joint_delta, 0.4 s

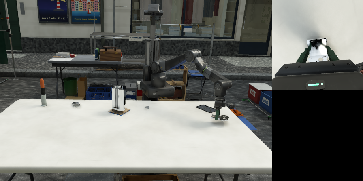R joints -20 74 32 -2 71 150, 781 191 816, 4 -1 -100, -77 64 -4, 62. Torso joints 445. Base. Camera 2185 -789 1518, -92 25 -31, 25 97 2

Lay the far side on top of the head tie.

R502496505502497498490 B494476500
